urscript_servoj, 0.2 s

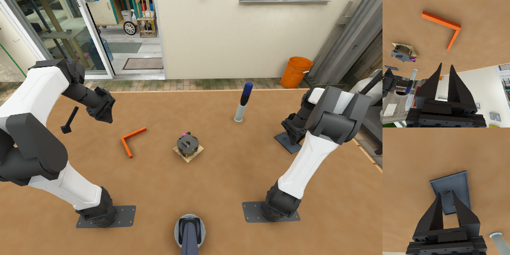R joints -32 29 90 61 90 -52, 350 -521 783, -1 1 -100, -34 94 1, 27. L joints -12 0 91 74 64 -59, 372 322 944, 32 -38 -87, 78 63 1, 21. Camera -82 -2 1403, 66 -2 -75, -3 -100 0
servoj([-0.5584, 0.5134, 1.5688, 1.0684, 1.5672, -0.9013]) # right
rq_move(163) # right
servoj([-0.2023, 0.0077, 1.5797, 1.2887, 1.1140, -1.0307]) # left
rq_move(185) # left

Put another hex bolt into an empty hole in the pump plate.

servoj([-0.5584, 0.5174, 1.5818, 1.0500, 1.5672, -0.9013]) # right
